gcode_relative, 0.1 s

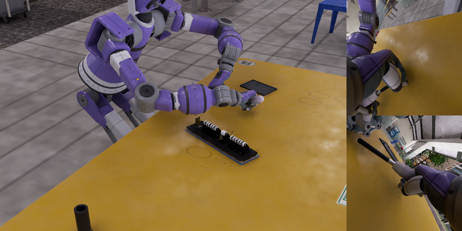R 642 38 16, 42 37 -83, 2 91 41, 0, tips 35 64 102, 20 40 65, 5 39 65, -10 38 58. L 464 58 5, 29 -10 -95, 34 94 0, 0, tips 19 -41 106, 19 -54 107, 6 -45 63, -10 -43 56. Base. Camera 1275 -1522 905, -49 73 -48, 84 54 -3

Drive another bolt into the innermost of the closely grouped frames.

T2 G91 G1 X-0.1 Y0.0 Z-2.8 A0.0 B0.0 C0.0 S0.4
